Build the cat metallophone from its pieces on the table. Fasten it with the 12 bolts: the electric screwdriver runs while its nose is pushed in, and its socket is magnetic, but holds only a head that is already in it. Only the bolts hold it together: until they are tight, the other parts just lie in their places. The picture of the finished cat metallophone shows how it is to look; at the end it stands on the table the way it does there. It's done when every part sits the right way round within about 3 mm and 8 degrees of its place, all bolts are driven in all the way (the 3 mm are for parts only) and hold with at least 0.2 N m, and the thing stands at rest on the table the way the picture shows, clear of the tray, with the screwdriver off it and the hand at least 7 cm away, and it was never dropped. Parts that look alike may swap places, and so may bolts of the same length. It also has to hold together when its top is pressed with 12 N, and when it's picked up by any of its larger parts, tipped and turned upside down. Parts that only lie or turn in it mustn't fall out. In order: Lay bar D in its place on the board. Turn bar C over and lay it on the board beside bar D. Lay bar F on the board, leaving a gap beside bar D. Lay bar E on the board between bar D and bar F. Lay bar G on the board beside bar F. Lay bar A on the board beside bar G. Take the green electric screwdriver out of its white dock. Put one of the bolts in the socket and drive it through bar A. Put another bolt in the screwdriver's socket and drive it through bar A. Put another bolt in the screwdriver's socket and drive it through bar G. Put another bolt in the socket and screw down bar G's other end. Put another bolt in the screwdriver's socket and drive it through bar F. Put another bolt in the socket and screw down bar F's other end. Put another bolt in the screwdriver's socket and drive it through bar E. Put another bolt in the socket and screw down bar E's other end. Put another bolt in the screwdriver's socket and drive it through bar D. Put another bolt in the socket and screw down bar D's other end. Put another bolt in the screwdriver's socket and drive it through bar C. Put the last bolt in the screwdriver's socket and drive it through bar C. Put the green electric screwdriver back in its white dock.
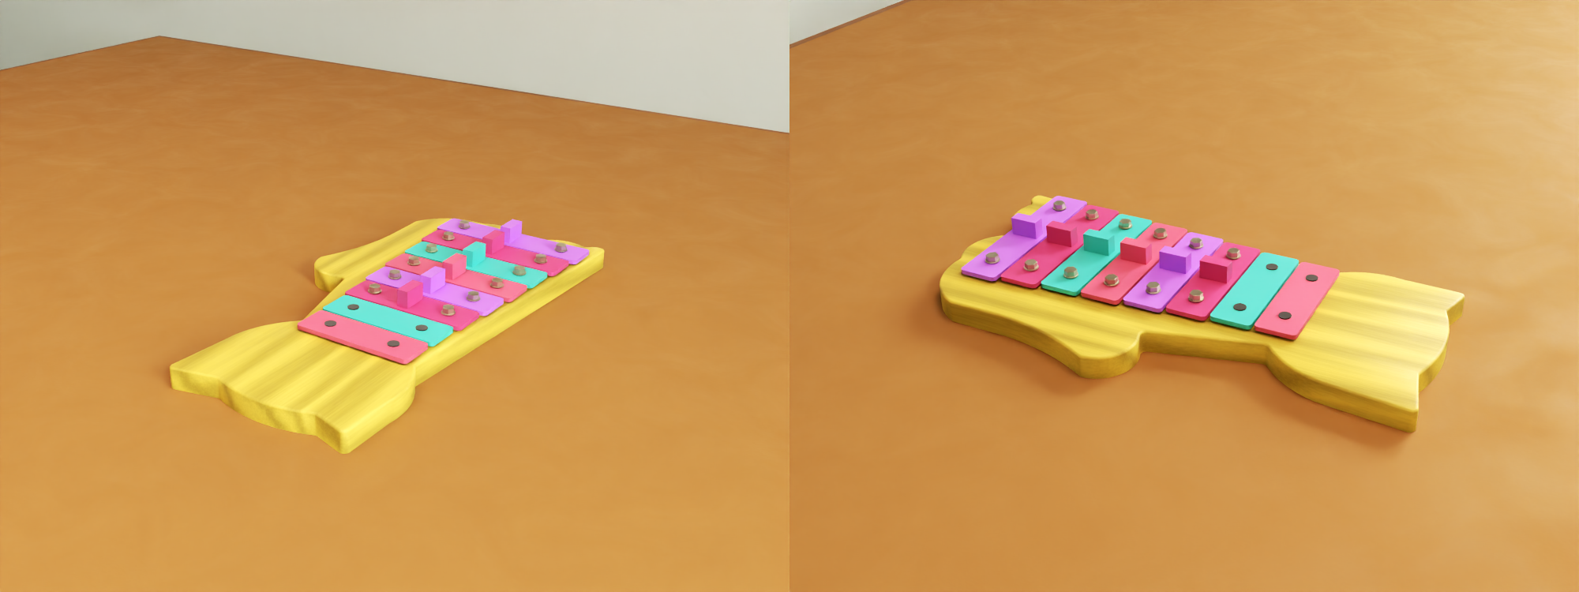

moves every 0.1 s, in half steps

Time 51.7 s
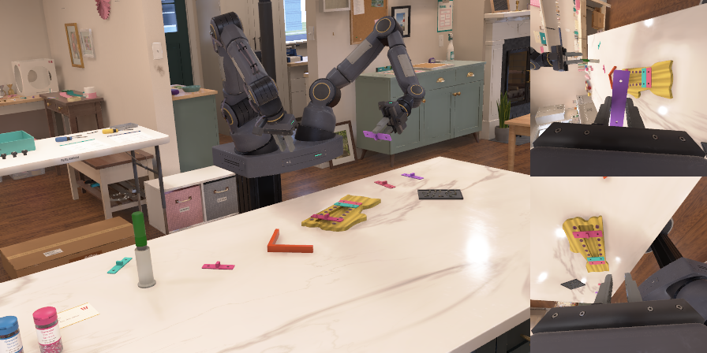C516 R512607692531584545418500557022e467514725 L585611733429543444533590527025e617530821

R597494554543534463500 L411464452469510539500
R593494554543530459500 L417468458473508537500
R587492554541528457500 L433476466477506533500
R587492552541524453500 L451482475481504526500
R585494546539520451500 L468488483488504516500
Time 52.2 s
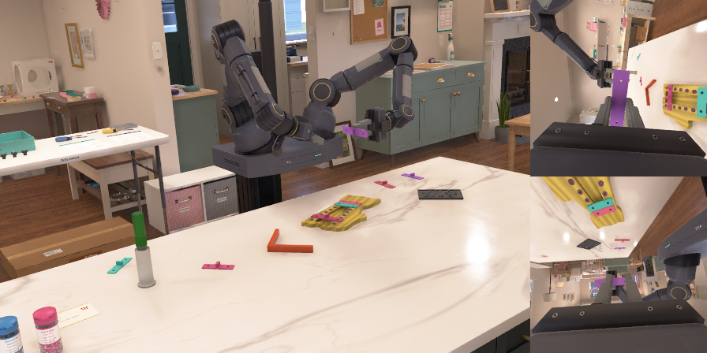C516 R538606707569543558436499577022e468521716 L565603722418505443504600503025e628549813

R577494540535516453500 L482494490494502510500
R565494534529512457500 L492496498
R547494527521508467500 L498498502
R530494519515506476500
R514496508508504486500
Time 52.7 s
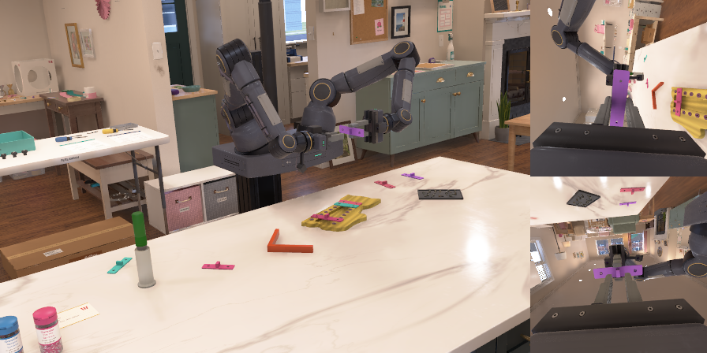C516 R553604715582504557443499582022e472535703 L563602721417500444499600500025e629552811

hold
R500498502
hold
hold
R498500502
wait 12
R500498502
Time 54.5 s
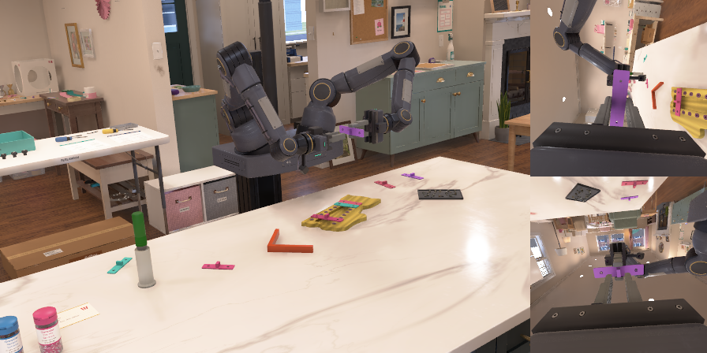C516 R554604716583500556444500583022e472536702 L563603721417500444499600500025e629552811

R504496504
R508494508
R514494514
R520494516
R522494517
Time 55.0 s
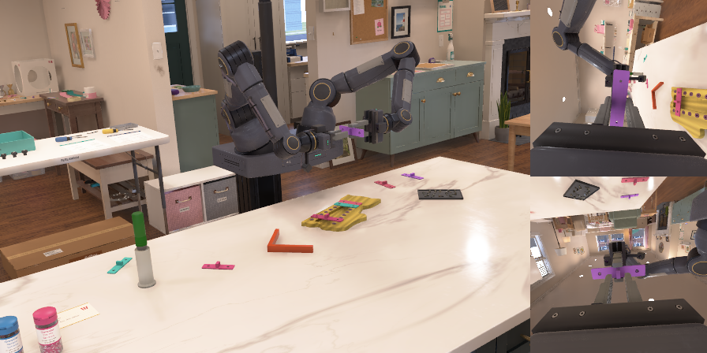C516 R558603718583500556444500583022e473535702 L563603721417500444499600500025e629552811

R520496514
R516498512
R512498508
R508498506
R506498506
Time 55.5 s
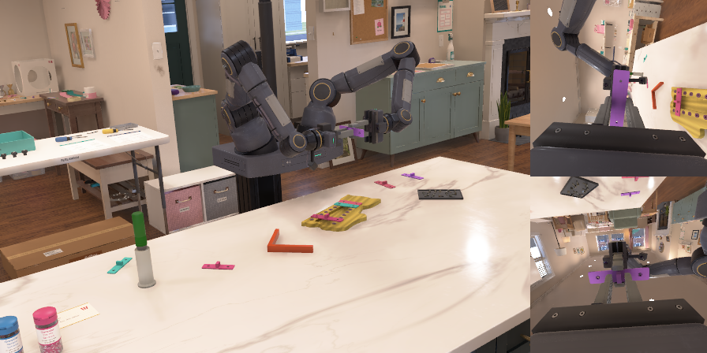C516 R562603720583500556444500583022e476536702 L563603721417500444499600500025e629552811

hold
hold
R498500502500500500478
hold
hold
hold
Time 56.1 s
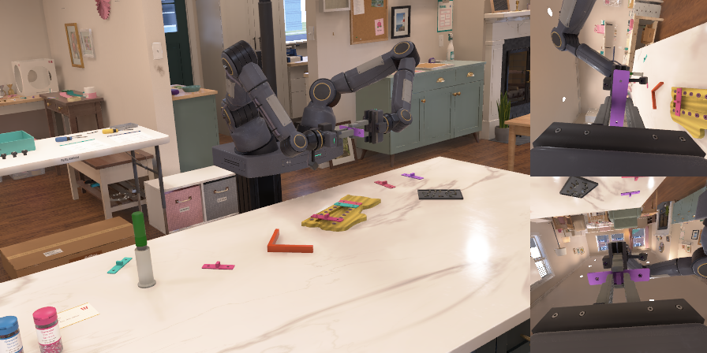C516 R563603721583500556444500583010e476536702 L563603721417500444499600500025e629552811

hold
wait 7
L498500502500500500517
hold
hold
hold
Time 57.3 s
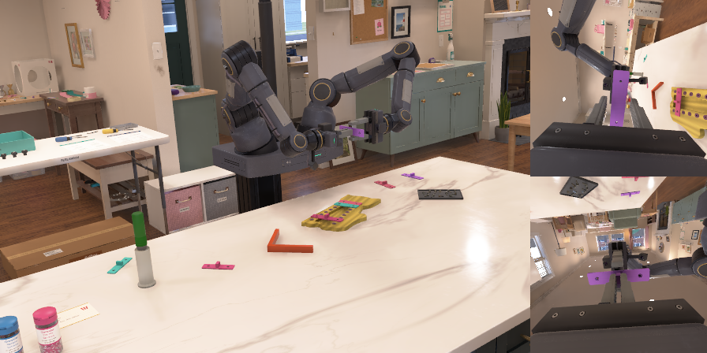C516 R563603721583500556444500583007e476536702 L563603721417500444499600500042e629552811

L500498502
L512498510
L529500523
L539500529
L541500529
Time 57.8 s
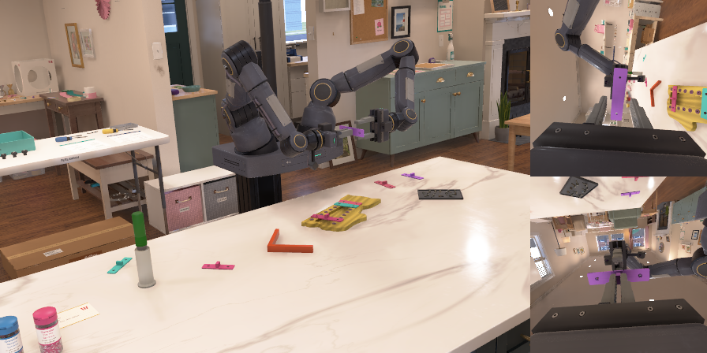C516 R563603721583500556444500583007e476536702 L570603725417500444499600500042e629551815

L527500521
L510500508
R498498500
hold
hold
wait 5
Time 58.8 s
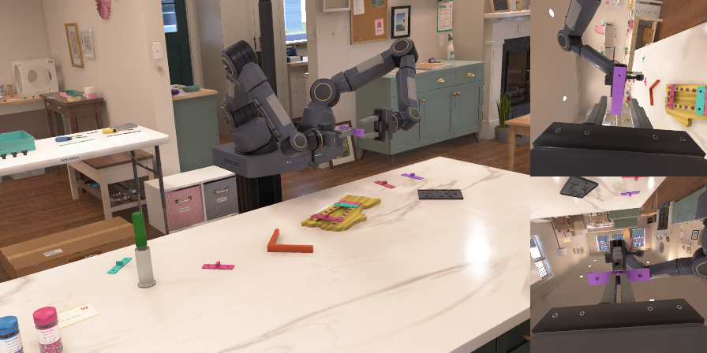C516 R563603721583500556444500583007e476536702 L572603727417500444499600500042e629550817

R498500502500500502500 L498498502500500498482
R496504498496500506500 L500502504500500492500
R492508494492500512500 L504508508498502482500
R488516486483498522500 L506514516499504470500
R485526478477498531500 L507522522499504458500
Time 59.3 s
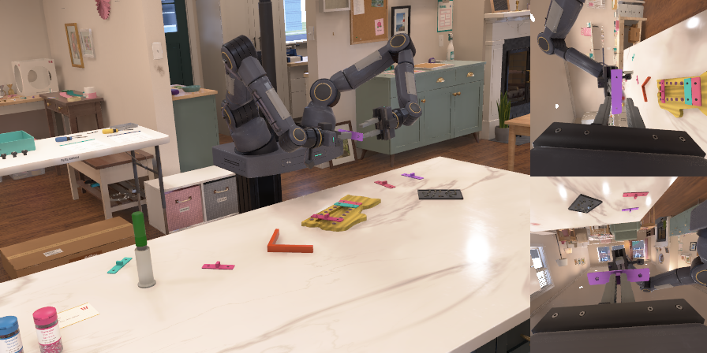C516 R561606718581516556443500582007e476532705 L574606729418514445517599500024e627545818

R481534472471496541500 L513528528499508446500
R475540465467494549500 L519530532500512438500
R471542461463494551500 L519532536500514436500
R467546457461494549500 L521536539500518436500
R463550455461492549500 L521538539499524440500
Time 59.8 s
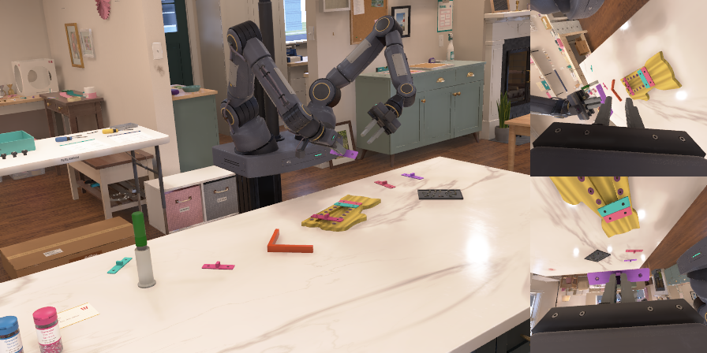C516 R553618708559566546439500579007e480521716 L579615739432558455568573492024e615528821

R461554449461490549500 L523538541501528440500
R459558445461488547500 L525538543503530440500
R459564445461486545500 L525538543503534444500
R457570441461484543500 L525542545503540446500
R459572441463482537500 L527546545505542448500
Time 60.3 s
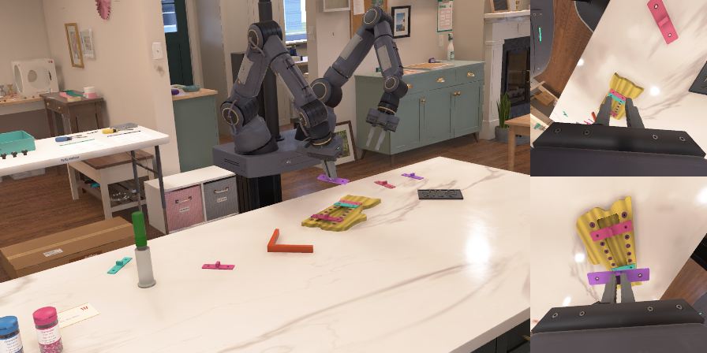C516 R543635691520596520429500571007e496521722 L586626750460588474589531466024e604519820

R459572443467482529500 L527548545509544452500
R457572447471482525500 L529552547509548454500
R463568455480484519500 L531556551509552458500
R473562465486486512500 L531556551511552464500
R481552476492490506500 L531560551511552470500
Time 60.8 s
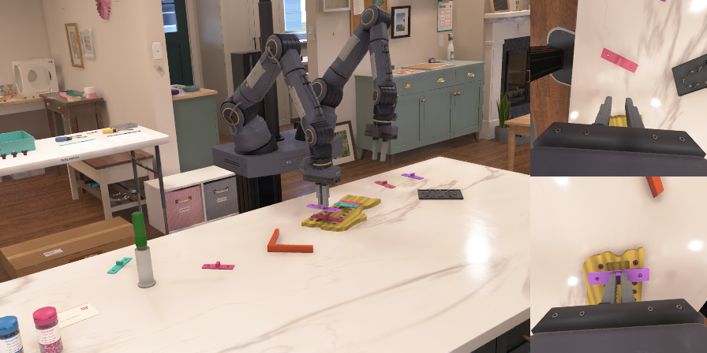C516 R534654679501600501419500559007e510531720 L595642763490599494570503429024e601517810

R488538486496494504500 L525562547509550476500
R496524496 L517554538506542484500
R498514502 L511542528504528490500
L506528518502516494500
R498500502 L502514506500506498500
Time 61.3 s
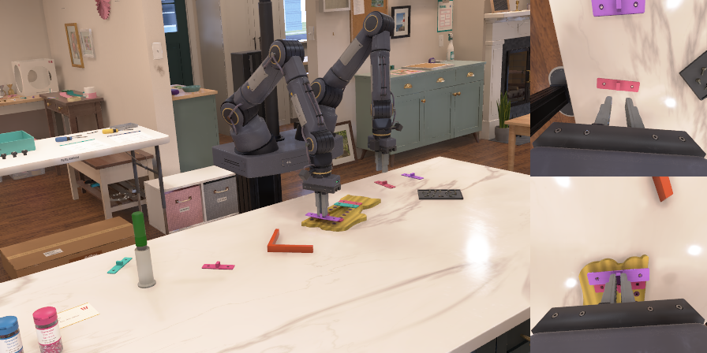C516 R533659677499600500418499558007e513536717 L598654771500600500547500412024e602522799

L500506502
hold
L500498502
hold
hold
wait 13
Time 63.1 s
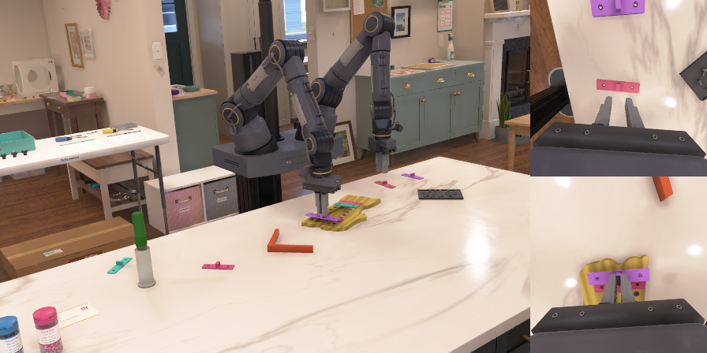C516 R533659677499600501418499558007e513536717 L599654771500600500547500412024e602522798

R498502502
R500506502
R500510502
R500512502
R500510502
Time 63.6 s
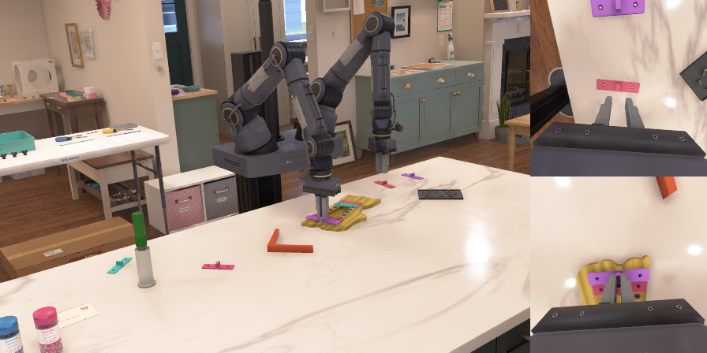C516 R533662678499600501419499558007e513537716 L599654771500600500547500412024e602522798

R500506502
R498504502
R498502502
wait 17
R498502502500500500514
R498502502500500500509
hold
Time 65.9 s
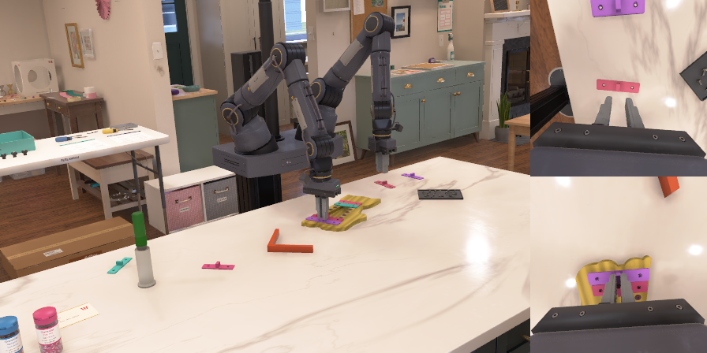C516 R533662678500600500419500558007e514538716 L599654771500600500547500412024e602522798

hold
hold
hold
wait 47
R500494502 L500504502
R498488502 L502510504
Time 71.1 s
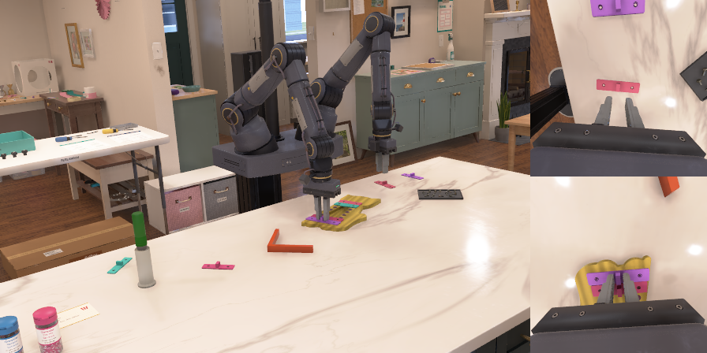C516 R533662678500600500419499558016e514538716 L599655771500600500547500412024e602523798

R494478500500498500500 L506518506
R488466500500496500500 L510528508
R478452497500492500508 L510532508500502500500
R464440495500488500500 L508528508
R448434491500482500500 L504522506
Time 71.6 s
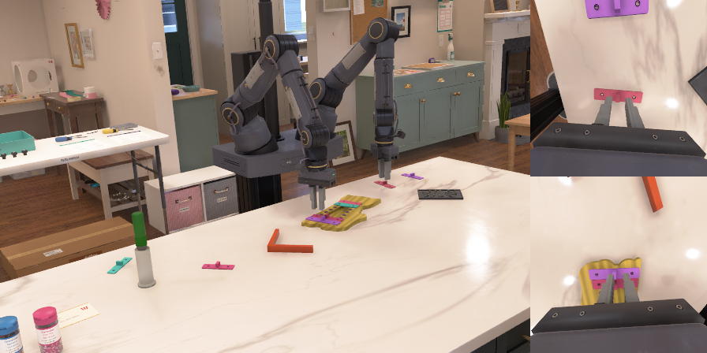C516 R529652677500600500415500553021e507530719 L601662772499600500546500411024e604528792

R436434488500478500500 L500520502
R428434488500476500500 L498516500500500498476
R426434486500474500500 L498510502
R424438486500474502500 L500504502500500500500
R424440484500474502500
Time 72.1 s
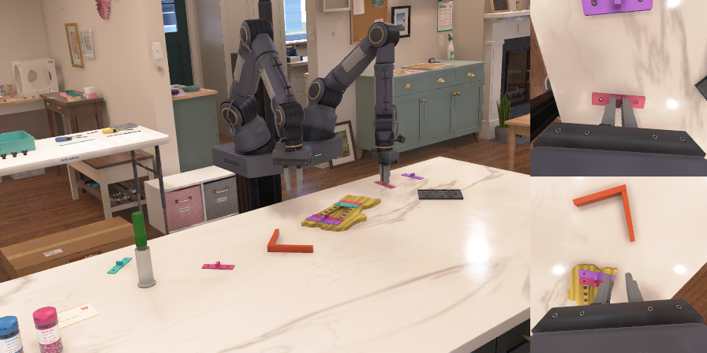C516 R510634673500600500405500532024e488518723 L601666773500600500546500411007e604531787

R422442484502472500500
R420446484502472500500
R416448484500470500500
R414448486500470502500
R414454486500470502500
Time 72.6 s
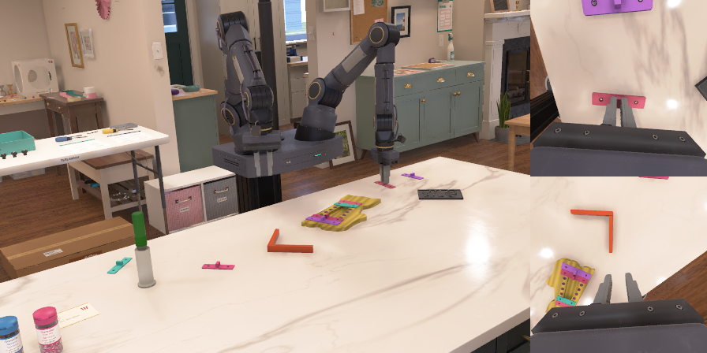C516 R488619668500600500400500505024e470512728 L602666773500600500546500411007e604531788

R410458484500468500500
R416466484500472500500
R426472486500476500500
R446478491500480502500
R460484495500486502500
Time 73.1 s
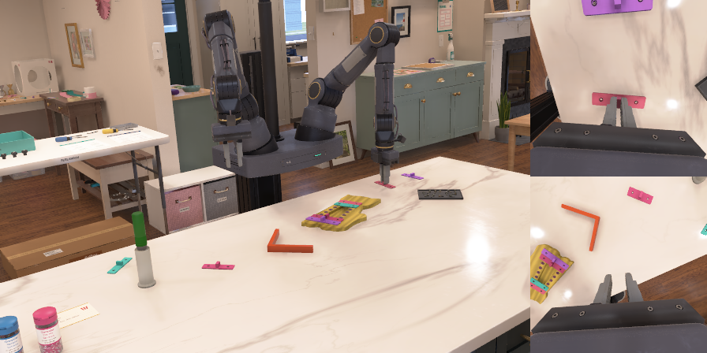C516 R467610664500600500402500479024e460511731 L602666773500600500546500411007e604531788

R478492499500492500500
R492496500
hold
hold
hold
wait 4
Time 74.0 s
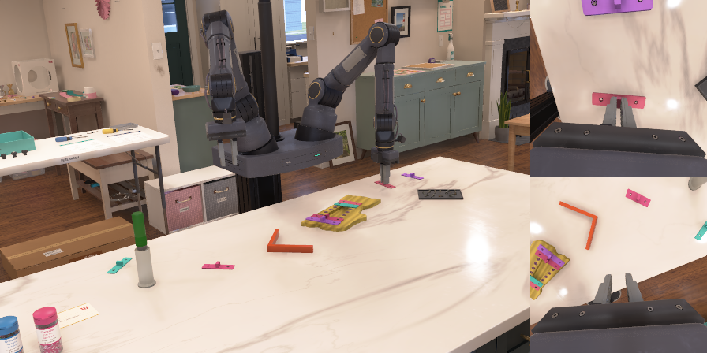C516 R464610664500600501403500476024e459511731 L602666773500600500546500411007e604531788

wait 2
L498496502
L500490502
L498480498
L490470490500498500500
L481462478500494500500
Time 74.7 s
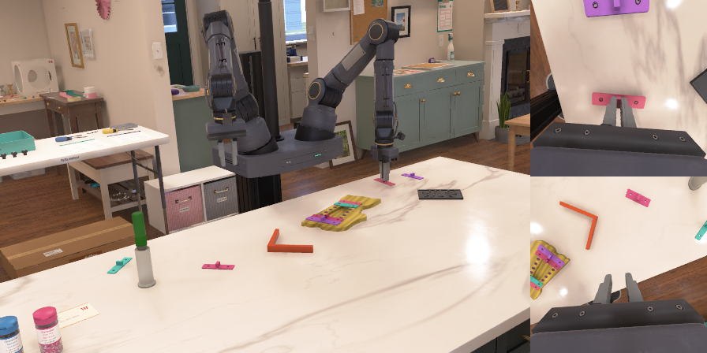C516 R464609664500600501403500476024e459511731 L601662772500600500546500411007e604528791

L469458461500492500500
L457460445500490500500
L450466429500488500500
L444472423500488500500
L442476423500486500500
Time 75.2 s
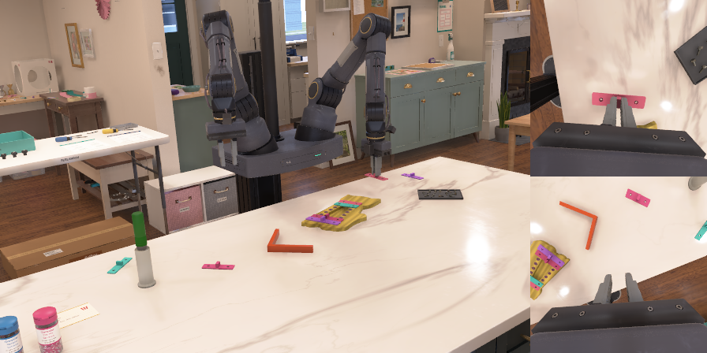C516 R464610663500600501403500476024e459511731 L589652755500600501555500416007e596523788

L440480422498486500500
L440484420498486502500
L442486421498486502500
L440488418500486500500
L442494423500486500500
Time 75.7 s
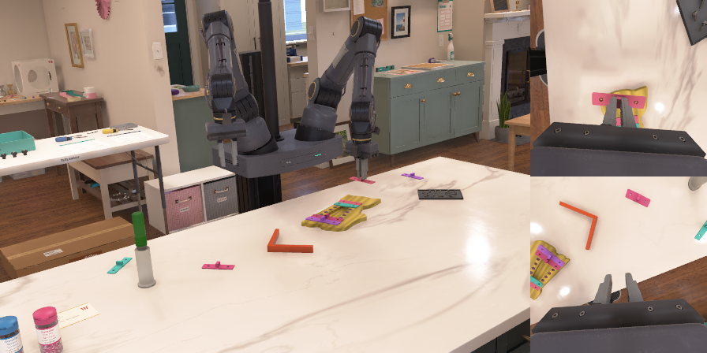C516 R464610663500600500403500476024e459511731 L572648733500600501566501425007e586526776

L442500423498486500500
L442502421498486500500
L440504418498486500500
L442508423498486500500
L444510423498486500500
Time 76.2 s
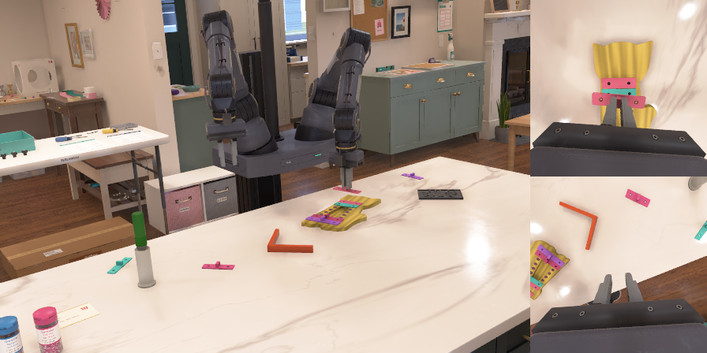C516 R464610663500600501403500476024e459511731 L556650710500600500576500435007e574535762

L450514429498488500500
L458518439500490500500
L467522451500492500500
L479522469498494500500
L488520484
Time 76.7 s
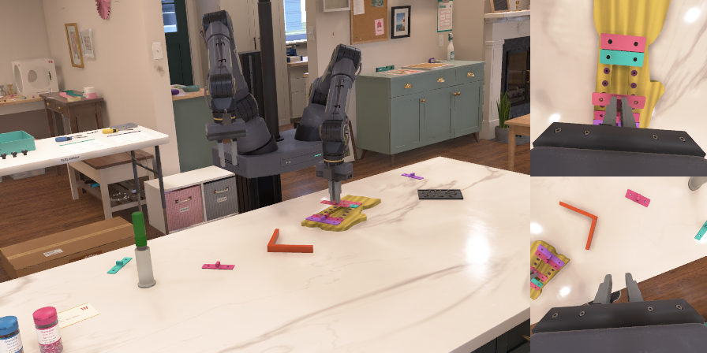C516 R464610663500600501403500476024e459511731 L545655694500600501581500442007e564547752

L496514494498498502500
L500508500
hold
hold
hold
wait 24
